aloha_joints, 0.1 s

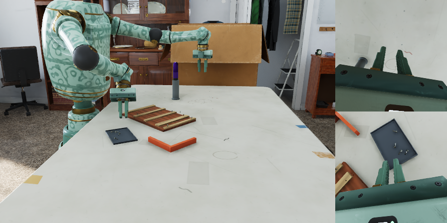R joints 66 54 -103 128 94 -145 37, 331 -345 64, 14 -64 -76, -97 -22 0, 12. L joints 79 19 -48 37 90 -116 -57, 650 298 153, 0 0 -100, 97 -26 0, 26. Torso joints 317. Base. Camera 682 -1514 458, -13 94 -30, 99 13 -1
[1.372, 0.334, -0.837, 0.652, 1.564, -2.028, -0.989, 0.24, 1.159, 0.942, -1.799, 2.230, 1.638, -2.538, 0.639, 0.11, 0.317, 0.000, 0.000, 0.000]

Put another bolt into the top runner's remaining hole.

[1.372, 0.335, -0.837, 0.657, 1.567, -2.035, -0.984, 0.24, 1.307, 0.860, -1.986, 2.104, 1.837, -2.591, 0.878, 0.11, 0.315, 0.000, 0.000, 0.000]
